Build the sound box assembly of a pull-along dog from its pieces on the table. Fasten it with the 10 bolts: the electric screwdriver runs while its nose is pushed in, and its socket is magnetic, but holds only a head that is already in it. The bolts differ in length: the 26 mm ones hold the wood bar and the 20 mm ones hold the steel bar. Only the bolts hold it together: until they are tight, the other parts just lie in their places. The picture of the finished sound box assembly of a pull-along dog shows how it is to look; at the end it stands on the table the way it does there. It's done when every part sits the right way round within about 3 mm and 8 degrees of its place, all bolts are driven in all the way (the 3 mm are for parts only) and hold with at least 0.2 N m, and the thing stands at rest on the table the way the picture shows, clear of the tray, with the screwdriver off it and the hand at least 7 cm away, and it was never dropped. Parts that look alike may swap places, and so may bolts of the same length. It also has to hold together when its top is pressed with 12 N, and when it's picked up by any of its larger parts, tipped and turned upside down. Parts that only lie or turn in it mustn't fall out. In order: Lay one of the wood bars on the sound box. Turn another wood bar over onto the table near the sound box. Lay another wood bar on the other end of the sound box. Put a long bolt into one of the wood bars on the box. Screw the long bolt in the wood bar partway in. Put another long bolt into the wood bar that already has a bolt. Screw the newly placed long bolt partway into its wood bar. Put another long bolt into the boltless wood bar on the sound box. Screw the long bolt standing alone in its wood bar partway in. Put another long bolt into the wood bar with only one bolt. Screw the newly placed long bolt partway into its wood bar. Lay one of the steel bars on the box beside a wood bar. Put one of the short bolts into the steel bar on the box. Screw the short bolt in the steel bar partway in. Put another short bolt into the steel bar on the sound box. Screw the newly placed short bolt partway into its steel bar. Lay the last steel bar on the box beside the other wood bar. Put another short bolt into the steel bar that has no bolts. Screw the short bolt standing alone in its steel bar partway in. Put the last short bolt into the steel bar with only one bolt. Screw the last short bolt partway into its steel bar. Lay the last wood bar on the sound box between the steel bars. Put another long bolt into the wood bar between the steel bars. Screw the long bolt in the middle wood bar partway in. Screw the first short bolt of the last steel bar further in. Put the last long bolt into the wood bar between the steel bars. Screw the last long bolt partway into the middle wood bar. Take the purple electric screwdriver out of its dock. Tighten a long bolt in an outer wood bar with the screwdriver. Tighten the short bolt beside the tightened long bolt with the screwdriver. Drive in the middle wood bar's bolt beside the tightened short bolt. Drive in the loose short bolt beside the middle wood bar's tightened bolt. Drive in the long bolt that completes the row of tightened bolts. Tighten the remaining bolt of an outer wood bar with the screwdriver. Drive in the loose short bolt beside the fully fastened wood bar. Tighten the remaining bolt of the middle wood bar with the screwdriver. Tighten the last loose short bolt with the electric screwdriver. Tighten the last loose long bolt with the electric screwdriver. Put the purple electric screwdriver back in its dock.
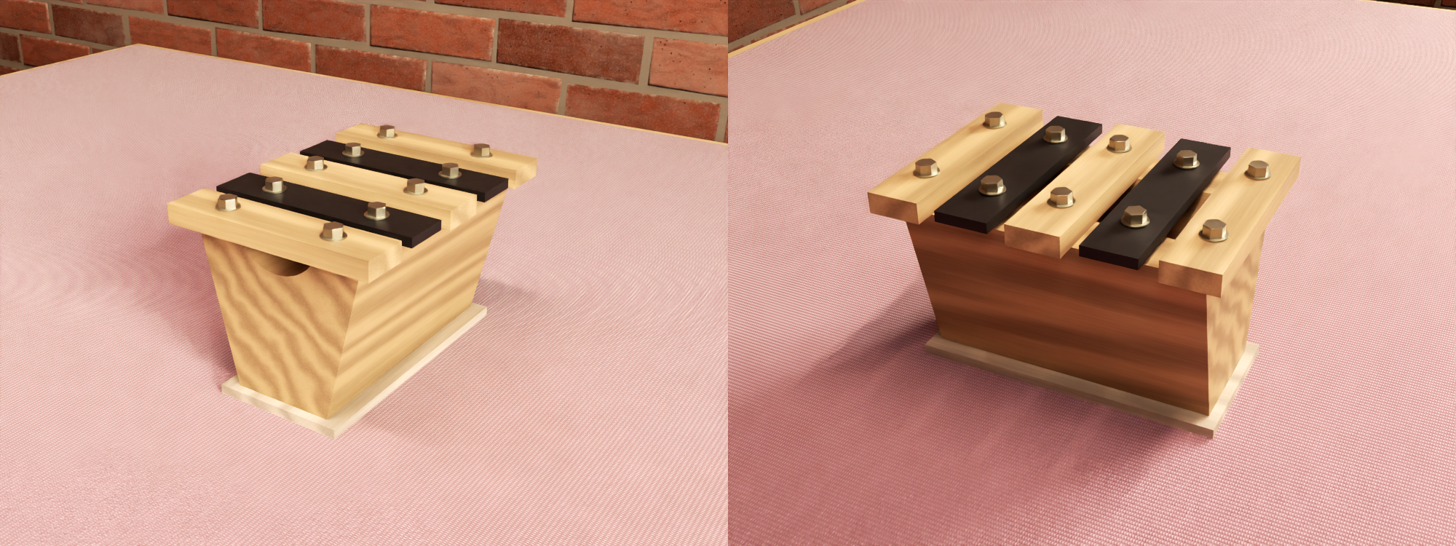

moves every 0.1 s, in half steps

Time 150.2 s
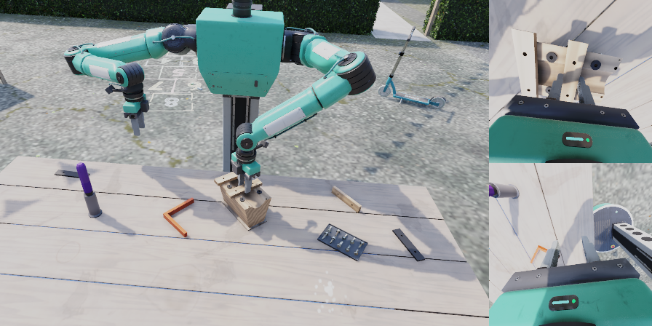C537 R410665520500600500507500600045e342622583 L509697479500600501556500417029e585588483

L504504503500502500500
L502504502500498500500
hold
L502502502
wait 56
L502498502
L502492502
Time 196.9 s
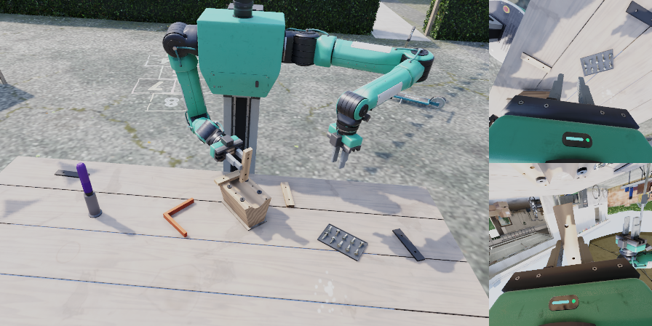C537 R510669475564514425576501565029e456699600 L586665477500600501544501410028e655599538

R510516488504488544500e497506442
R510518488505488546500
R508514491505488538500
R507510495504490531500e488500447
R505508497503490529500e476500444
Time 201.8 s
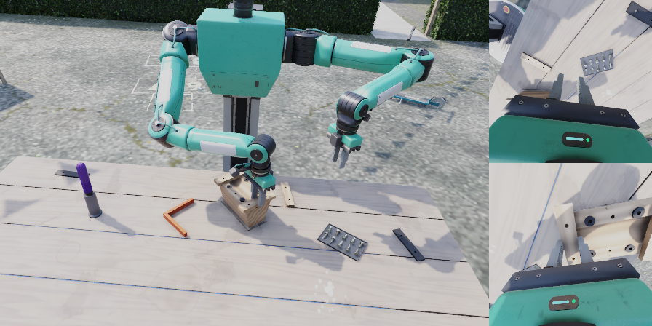C537 R520697462500600500443500582029e439654505 L586665477500600501544501410028e655598538

hold
R498502502
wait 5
Re496486489
hold
hold
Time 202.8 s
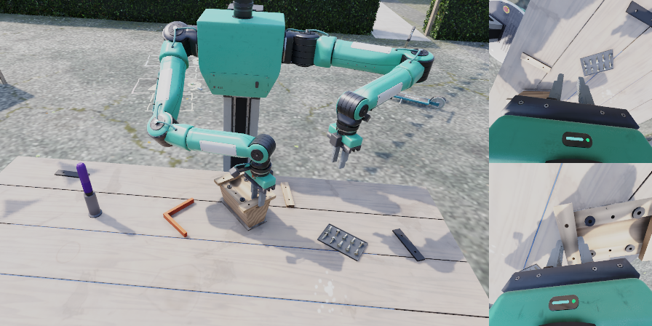C537 R520697462500600500443500582029e438652504 L586665477500600501544501410028e655599538

hold
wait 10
R497504504498498502500
hold
R497502506500502502500
R497502506500506502500
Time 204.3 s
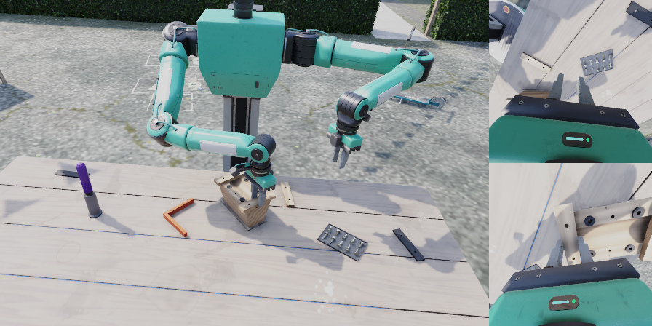C537 R520697462500600499444501583029e438652504 L586665477500600501544501410028e655599538

R499504504500500502500
R499504504500494500500
R497502504500500500500
R497502504500504500500
R499502504500500500500
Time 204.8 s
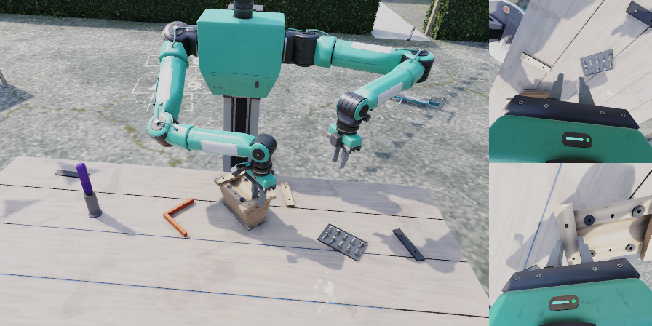C537 R521697462499600498444501583029e438652504 L587665477500600501544501410028e655599538

R499502504500496498500
R499502504502500498500
R499502504502504498500
R497504504500502498500
R497504504500496498500
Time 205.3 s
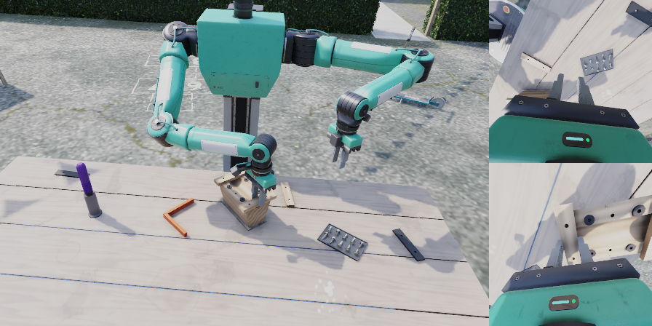C537 R521697462499600498443501582029e438652504 L586665477500600501544501410028e655599538

R498502502
R498502502502502500500
hold
hold
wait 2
Re492480490
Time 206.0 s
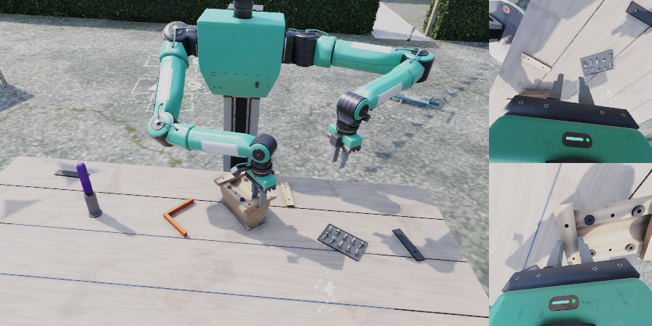C537 R521697462499600499443500582029e438652504 L586665477500600501544501410028e655599538

hold
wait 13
R496500501
R496498501
hold
R498498502500500498517
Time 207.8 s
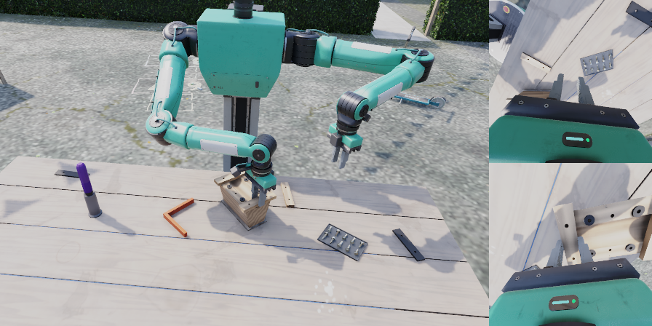C537 R521697462499600499444500583029e437649502 L587665477500600501544501410028e655599538

hold
hold
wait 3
R497498504
hold
hold
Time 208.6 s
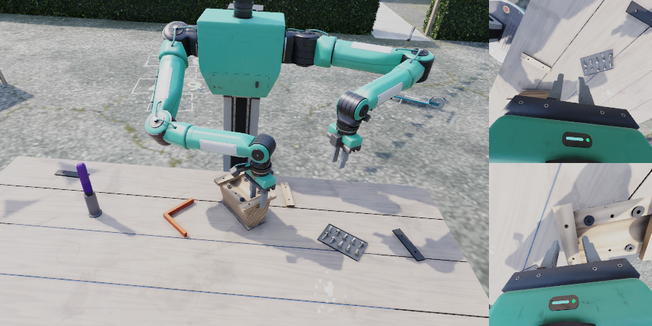C537 R520697462500600499444500583046e437650502 L586665477500600501544501410028e655599538

hold
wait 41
R498496502 L496506497495498503500
R498492502498500502500 L494520489491494506500
R498484502498498502500 L492538480485490513500
R495472503500494500500 L490556469478484520500
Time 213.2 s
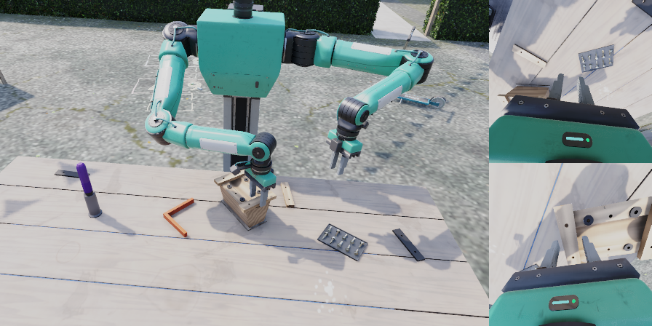C537 R520695462499600499443501582046e437649502 L585672473492599492549497413028e656600540

R484458507500486500500 L489570461472480527497
R465448514500474500500 L488580457470478531507
R439450519500462500500 L489584453467476534504
R418460525500452500500 L489586451467476536500
R406472531502446500500 L489584451469478537500
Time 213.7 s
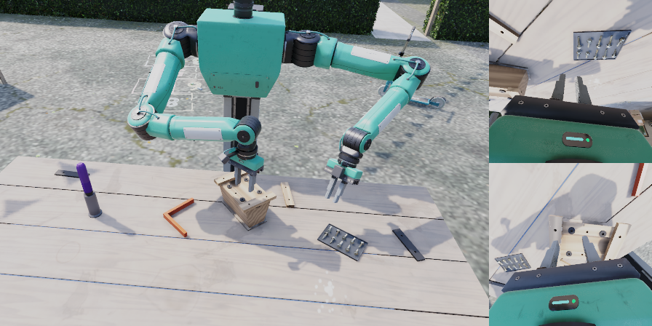C537 R506683467500600498419501559046e423644501 L582694460469587462568492427021e658608544

R403478530502444500500 L487582453468478539500e489540484
R405478529502444500500 L488572457472482537500
R405476529502442500500 L490562466477486532500
R406476531502442500500 L494548477483490523500
R404478532502440500500 L496538489491494515500
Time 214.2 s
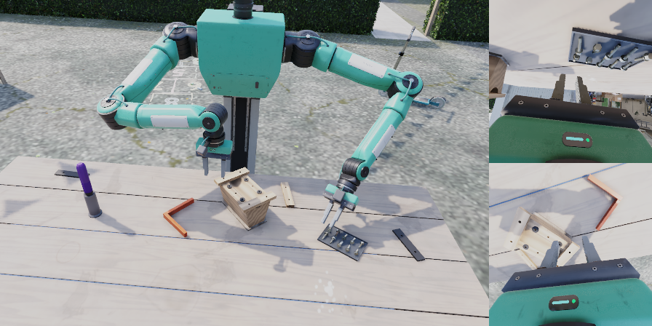C537 R481677474500600499400501509046e397638507 L580712450454567441579500438021e655621542

R402476532502440500500 L499530496495496505500
R402476532502440500500 L498526498498498502500
R405476531502442500500 L498518500
R405476527500442502500
R403474526500440500500 L497500504
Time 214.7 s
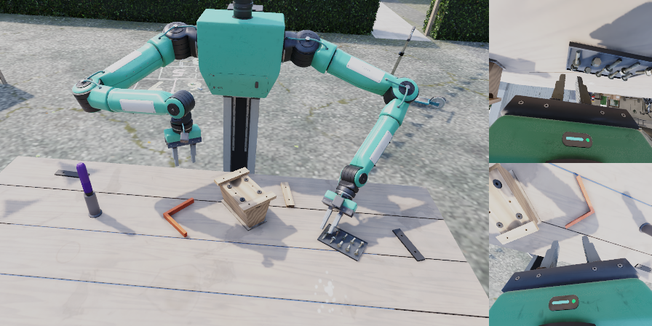C537 R455671481500600499411500455046e374629520 L580717449453565440579501439021e653628542

R401474526502440500500
R407476527502444500500
R421480528502450500500
R441484521500460500500
R457488514500472500500
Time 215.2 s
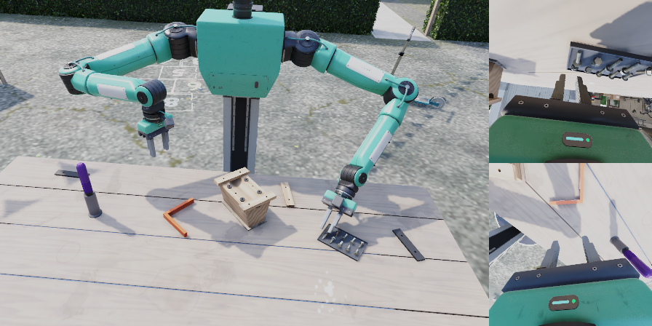C537 R434666488501600499440500420046e357622538 L580717449453565440579500439021e653628543

R474492509500484500500
L500500502
hold
R500500502
hold
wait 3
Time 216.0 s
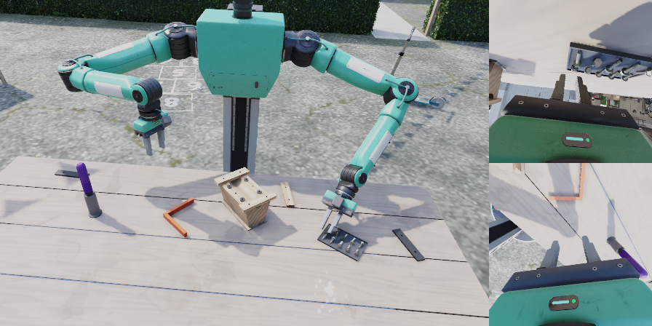C537 R432665488501600500444500417046e355621541 L580717449453565440579500439021e653628542

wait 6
L500498502
L502502502500502500500
L504504503500504500500
L504506503498504500500
L504508503498504500500
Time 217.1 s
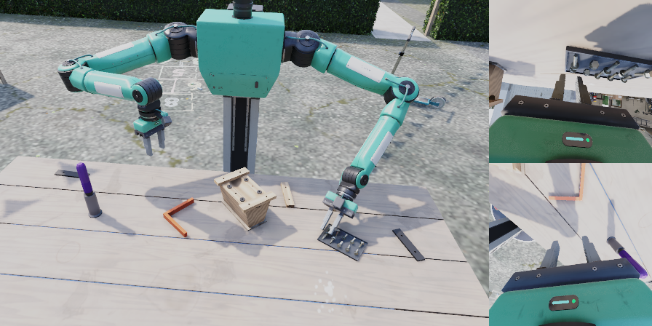C537 R432665488501600500444500417046e355621541 L581719449452565441578500437021e653627541

R500498502 L502508502
L500506502
L499510504
L502510502
L502508502
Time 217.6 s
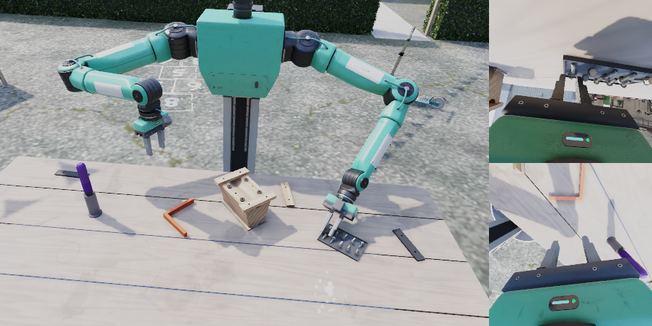C537 R432665488501600500444500417046e355621541 L581721449452565441577500436021e652628540

L501506504
hold
L500498502
hold
hold
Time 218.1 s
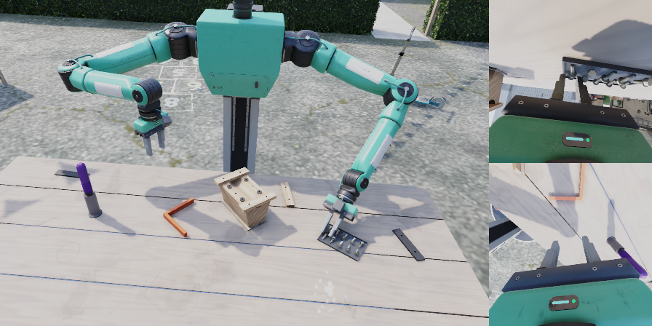C537 R432665488501600500444500417046e355621541 L582722449452565441577500436021e652628540

hold
hold
hold
hold
hold
L499498504500500500479
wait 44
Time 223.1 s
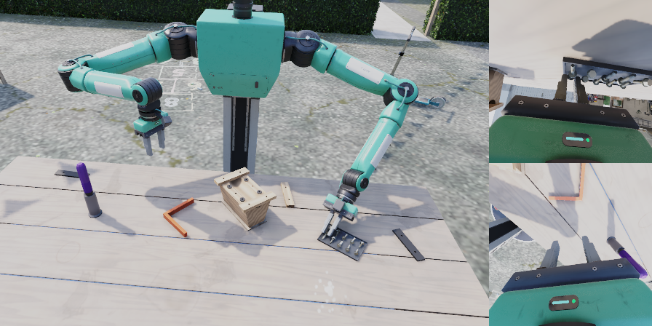C537 R432665488501600500444500417046e355621541 L582721450452565441577500436013e652628540

L497486504502500500500
L495470503506498501500
L485454503515492505500
L469446504526488511500
L450446505538480513500e485440450
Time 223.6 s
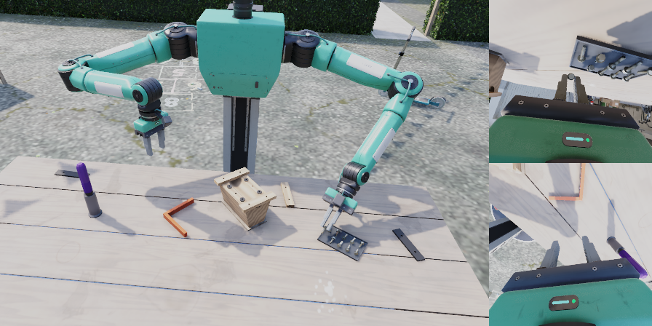C537 R432665488501600500444500417046e355621541 L578713450451569446580511441013e653618536

L430450505552474518500
L414458514560470518500
L410460515562466516500
L410462515563462512500
L410460511564460508500
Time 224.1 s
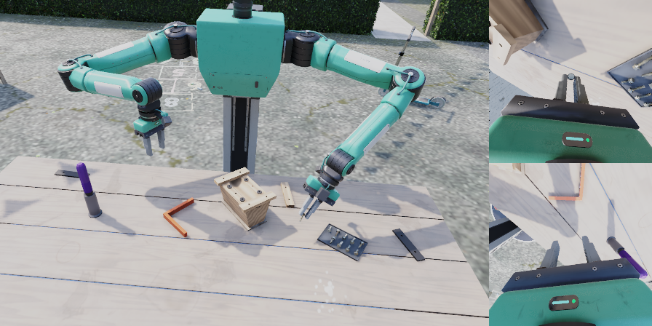C537 R432665488501600500444500417046e355620541 L557702453452584473588545483013e645610521

L409460507562460504500
L409462507563460502500e428484421
L411460509562458498500
L414456512560458493500
L416452512559458489500
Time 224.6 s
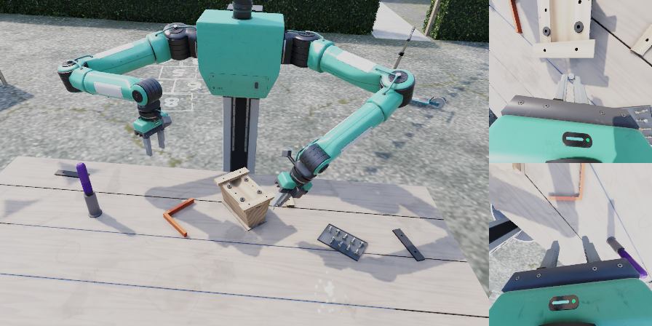C537 R432665488501600500444500417046e355621541 L533691455456590507582536544013e626606502

L420456511556460486500
L429464507549464487500
L442472505539472487500
L460488505526482491500
L477504504515490495500
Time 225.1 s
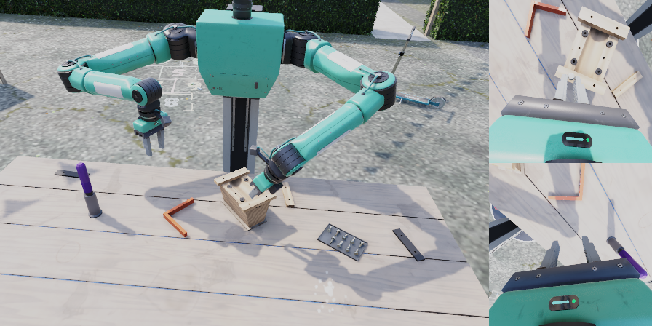C537 R432665488501600500444500417046e355621541 L515683456461587532567502574013e608603490

L491516504506494499500
L500520502
L504514503
L502506502500500500500
hold
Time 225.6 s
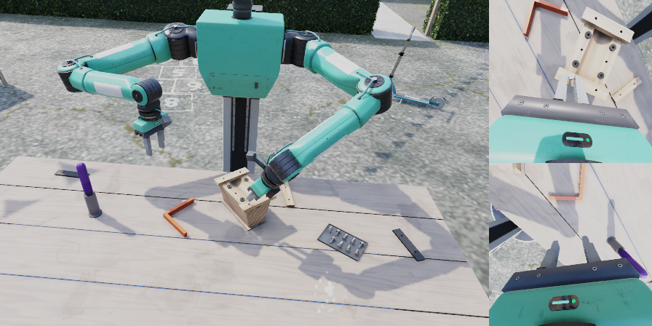C537 R432665488501600500444500417046e355621541 L514687456461586534565500576013e606606489

hold
L502498502
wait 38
L502502502
L502506502
L502508502
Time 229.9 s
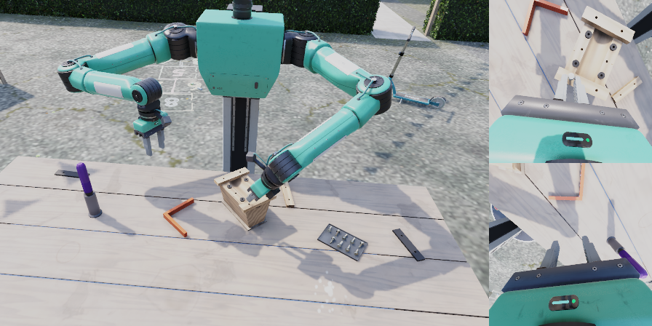C537 R432665488501600500444500417046e355621541 L514688456461586534565500576013e606606489

L502508502
L504506503
L504504501
hold
L502500502
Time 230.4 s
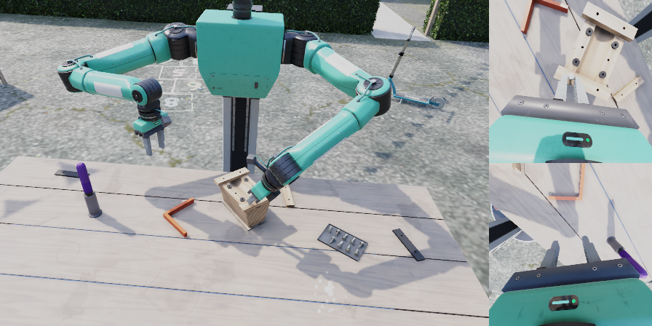C537 R432665488501600500444500417046e355621541 L514690456461586534565500576013e606607489

L499500504
L498500502
hold
L500500500
L502502500
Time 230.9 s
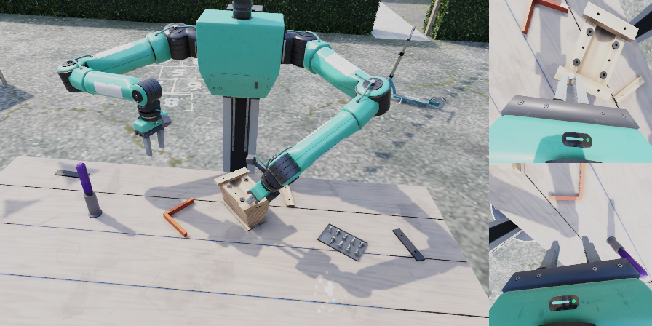C537 R432665488501600500444500417046e355621541 L514690456461586534565500576013e605607489

L502504502
L501504504
L501504504
L502504502
L502506500
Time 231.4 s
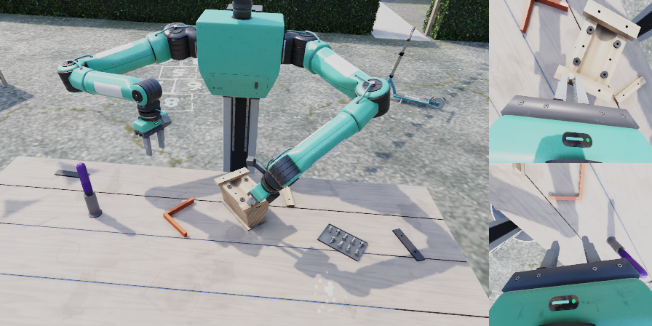C537 R432665488501600500444500417046e355621541 L514692456461586534565500576013e605608489

hold
L500504502
L500504502
L502506500
hold
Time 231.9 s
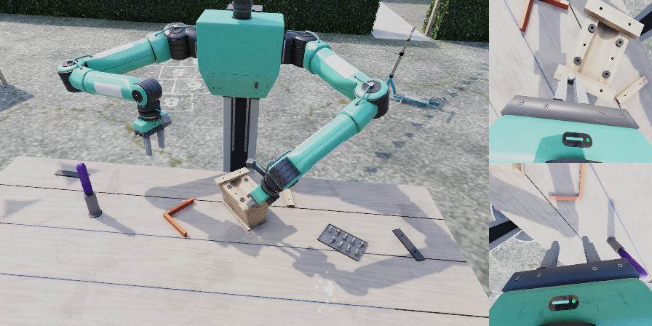C537 R432665488501600500444500417046e355621541 L514694456461586534565500576013e605609489

hold
L502498502
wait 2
L502498502500500500515
L502498502500500500507
hold
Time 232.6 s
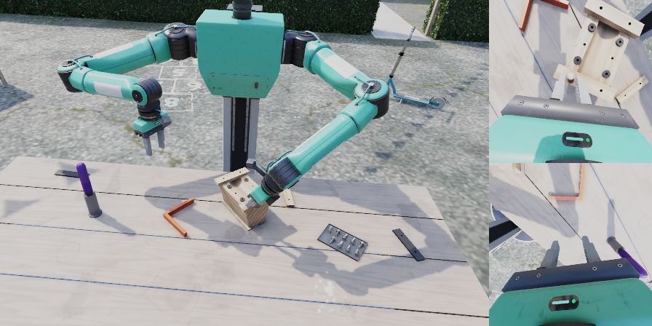C537 R432665488501600500444500417046e355621541 L514694456461586534565500576020e605609489

hold
hold
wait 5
L500498502498500500505
L500496502490500490500
L500494502481500480500
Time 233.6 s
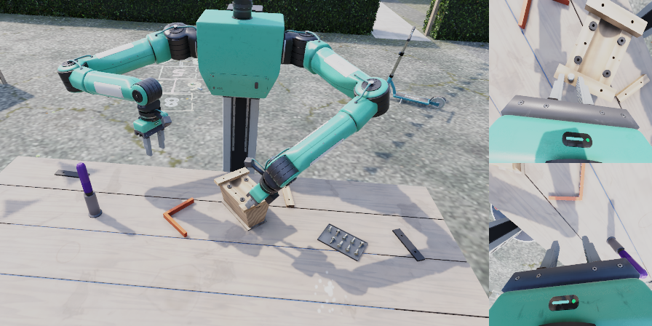C537 R432665488501600500444500417046e355621541 L514693456465589529565500576025e604608489

L499492504478500475500
L499492506477500473500e460442484
L497494506477500471500
L497496506477500471500
L499502506477500473500
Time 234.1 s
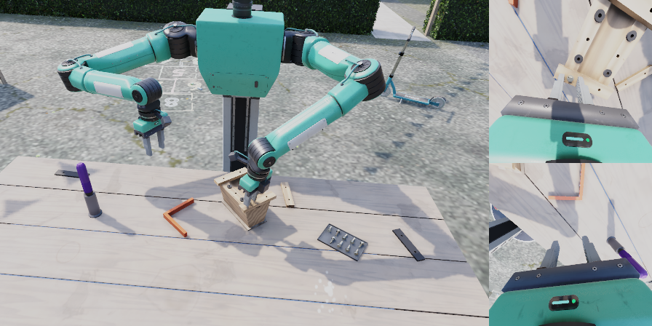C537 R432665488501600500444500417046e355620541 L513692457490599509565500576025e594593485

L499500504478496475500
L499500504487466483500
L502500502495432493500
L504500503500416498500
L504498503500416500500e488490500
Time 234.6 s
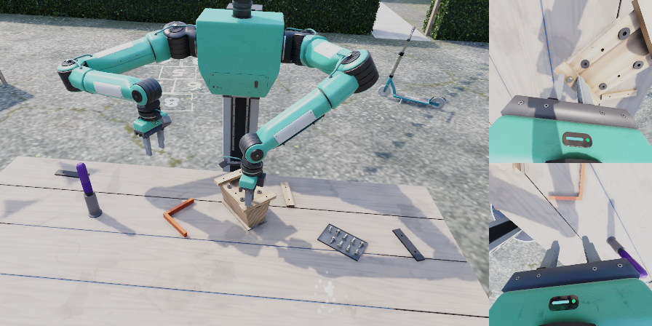C537 R432665488501600500444500417046e355620541 L513693457500600500520500598025e586586484

L504498503500444500500
hold
hold
hold
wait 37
L502498502500500500492
